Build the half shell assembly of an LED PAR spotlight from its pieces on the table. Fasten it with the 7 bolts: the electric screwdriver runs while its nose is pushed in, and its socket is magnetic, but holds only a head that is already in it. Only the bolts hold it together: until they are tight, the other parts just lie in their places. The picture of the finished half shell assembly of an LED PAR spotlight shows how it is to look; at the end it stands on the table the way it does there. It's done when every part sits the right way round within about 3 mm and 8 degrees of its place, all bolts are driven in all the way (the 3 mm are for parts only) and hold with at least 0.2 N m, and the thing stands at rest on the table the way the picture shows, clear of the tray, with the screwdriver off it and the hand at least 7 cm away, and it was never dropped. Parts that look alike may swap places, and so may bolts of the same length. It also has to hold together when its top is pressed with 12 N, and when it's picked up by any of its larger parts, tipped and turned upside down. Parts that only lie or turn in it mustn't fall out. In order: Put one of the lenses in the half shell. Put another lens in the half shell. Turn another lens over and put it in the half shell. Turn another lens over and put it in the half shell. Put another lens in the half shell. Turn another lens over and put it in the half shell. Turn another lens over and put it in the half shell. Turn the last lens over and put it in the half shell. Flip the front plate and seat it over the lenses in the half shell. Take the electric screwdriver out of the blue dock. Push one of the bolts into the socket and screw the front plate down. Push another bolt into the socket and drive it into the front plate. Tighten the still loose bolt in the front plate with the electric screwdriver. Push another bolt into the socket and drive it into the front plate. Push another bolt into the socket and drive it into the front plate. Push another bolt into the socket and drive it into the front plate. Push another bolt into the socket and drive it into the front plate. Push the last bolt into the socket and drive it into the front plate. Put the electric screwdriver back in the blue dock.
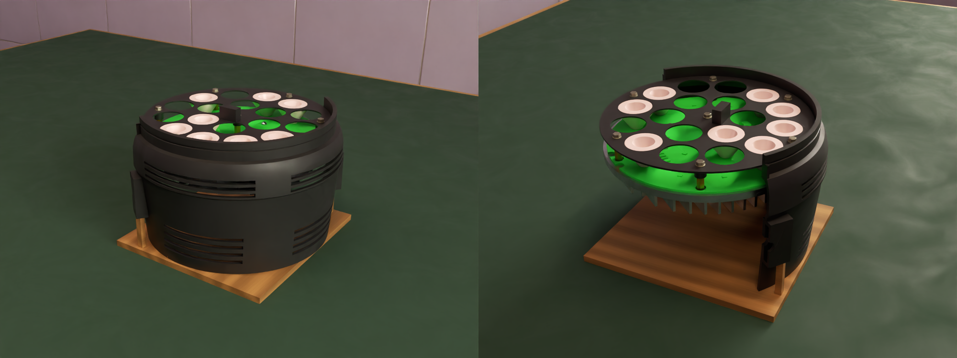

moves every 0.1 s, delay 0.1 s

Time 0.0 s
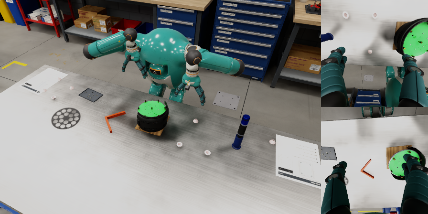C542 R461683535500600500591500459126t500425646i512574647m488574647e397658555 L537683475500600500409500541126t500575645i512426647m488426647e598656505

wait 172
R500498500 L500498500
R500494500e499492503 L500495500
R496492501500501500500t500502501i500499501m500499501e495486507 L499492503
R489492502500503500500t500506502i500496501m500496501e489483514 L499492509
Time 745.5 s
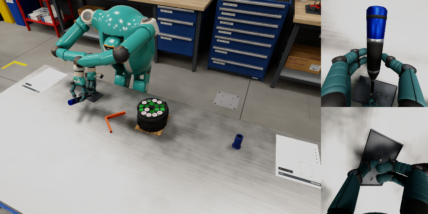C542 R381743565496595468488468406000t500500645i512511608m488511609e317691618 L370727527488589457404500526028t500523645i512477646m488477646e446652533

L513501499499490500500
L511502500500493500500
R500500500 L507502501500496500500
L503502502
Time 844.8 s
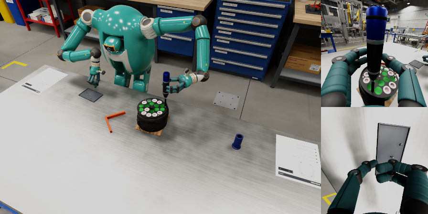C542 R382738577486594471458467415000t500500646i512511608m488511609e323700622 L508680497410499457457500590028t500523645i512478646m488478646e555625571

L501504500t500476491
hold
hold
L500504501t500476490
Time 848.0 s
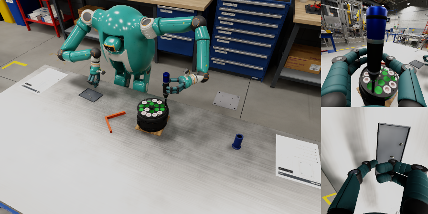C542 R382738577486594471458467415000t500500646i512511608m488511609e323700622 L508681497410499456456500590028t500523645i512478646m488478646e554625570

hold
hold
hold
hold
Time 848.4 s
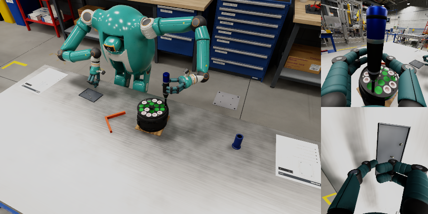C542 R382738577486594471458467415000t500500646i512511608m488511609e323700622 L508681497410499456456500590028t500523645i512478646m488478646e554625570

hold
L500505500
hold
L501504501
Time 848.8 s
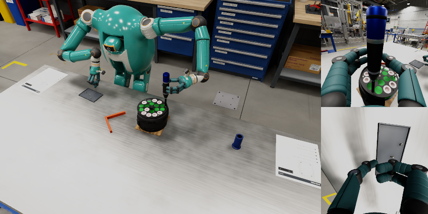C542 R382738577486594471458467415000t500500646i512511608m488511609e323700622 L508681497410499457457500590028t500523645i512478646m488478646e554625570

hold
hold
L500504500
hold
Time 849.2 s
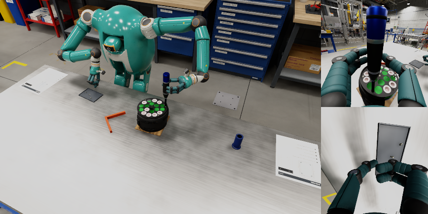C542 R382738577486594471458467415000t500500646i512511608m488511609e323700622 L508681497410499456456500590028t500523645i512478646m488478646e554625570

Le496497493
Re500500500
hold
L499506500
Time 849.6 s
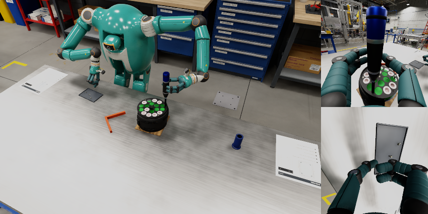C542 R382739577486595471458468415000t500500646i512511608m488511609e324701622 L508681497410499456456500590028t500523645i512478646m488478646e554626570

L502500501t500475489i500518494
L501498500
L500496500
L500496501
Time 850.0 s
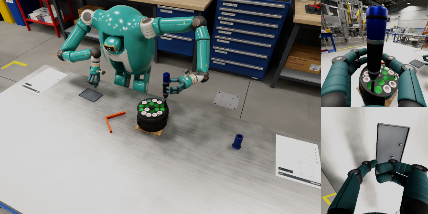C542 R382738577486594471458467415000t500500646i512511608m488511609e323700622 L508681497410500456456500590028t500523645i512477646m488478646e555625572

L500495500
L500495500
L500495500e500497501
hold
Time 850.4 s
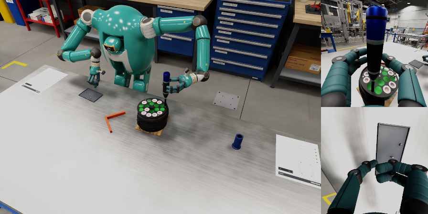C542 R382738577486594471458467415000t500500646i512511608m488511609e323700622 L508680497410500457457500590028t500523645i512477646m488478646e555625573

hold
hold
hold
hold
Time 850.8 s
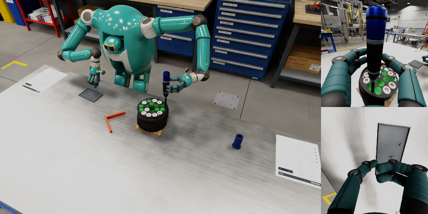C542 R382738577486594471458467415000t500500646i512511608m488511609e324700622 L508679497410500457457500590028t500523645i512477646m488478646e555624573

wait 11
L499500500
L498501499
hold
hold
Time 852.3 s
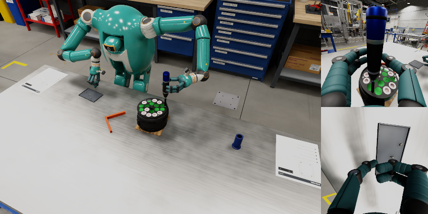C542 R382738577486594471458467415000t500500646i512511608m488511609e324700622 L508680497410500457457500590028t500523645i512477646m488478646e555625572

hold
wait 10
L500501500
L500503500
L500504500
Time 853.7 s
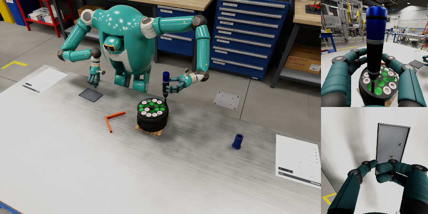C542 R382738577486594471458467415000t500500646i512511608m488511609e324700622 L508680496410500457457500590028t500523645i512477646m488478646e555625571

L500504500
L500504500
L500505501
L500506501
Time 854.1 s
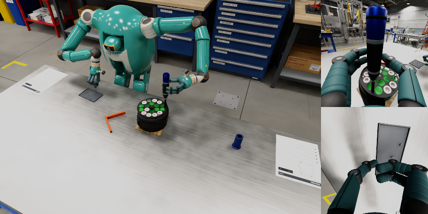C542 R382738577486594471458467415000t500500646i512511608m488511609e324700622 L508681496410499457457500590028t500523645i512477646m488478646e554625570

L500504500
hold
L501503500
hold
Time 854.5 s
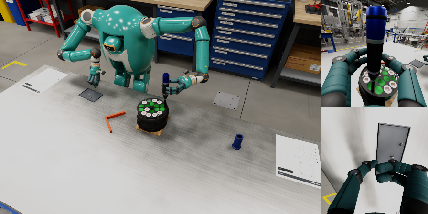C542 R382738577486595471458467415000t500500646i512511608m488511609e324700622 L508682497410499457457501590028t500523645i512477646m488478646e554625570

hold
L500504500
hold
Lt500476490
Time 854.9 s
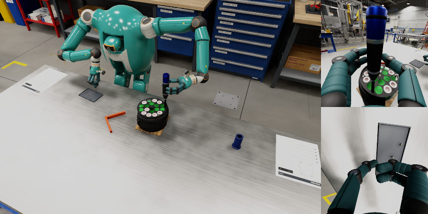C542 R382738577486595471458467415000t500500646i512511608m488511609e324700622 L508682496410499457457501590028t500523645i512477646m488478646e554625569

Li500519493
hold
hold
hold
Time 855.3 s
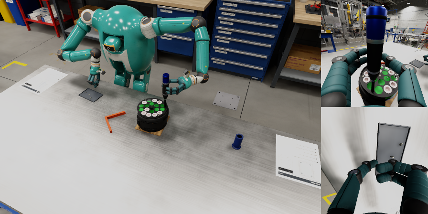C542 R382738577486595471458467415000t500500646i512511608m488511609e324700622 L508682496410499457457501590028t500523645i512477646m488478646e554626569

L501504500
hold
hold
L500503501
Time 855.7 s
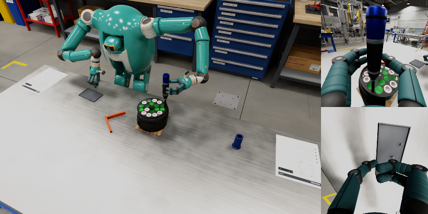C542 R382738577486594471458467415000t500500646i512511608m488511609e324700622 L508682496410499457457501590028t500523645i512477646m488478646e554626569

hold
L500504500
hold
hold
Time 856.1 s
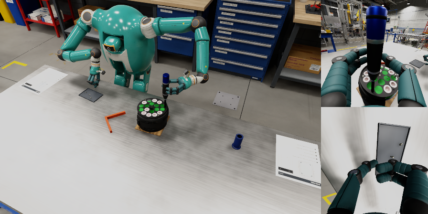C542 R382738577486594471458467415000t500500646i512511608m488511609e324700622 L508683496410499457457501590028t500523645i512477646m488478646e554626569

hold
hold
hold
hold
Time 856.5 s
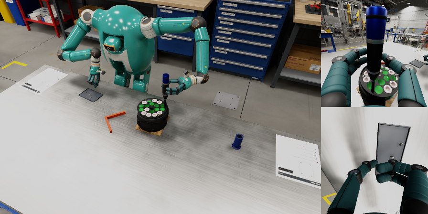C542 R382738577486594471458467415000t500500646i512511608m488511609e324700622 L508683496410499457457501590028t500523645i512477646m488478646e554626569

L501504501
hold
hold
L500504500
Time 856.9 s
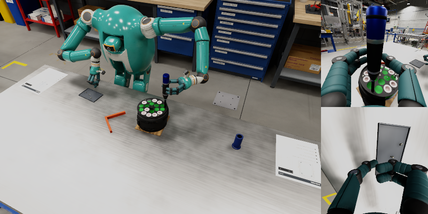C542 R382738577486594471458467415000t500500646i512511608m488511609e324700622 L508683497410499457457501590028t500523645i512477646m488478646e554626569

hold
hold
hold
hold
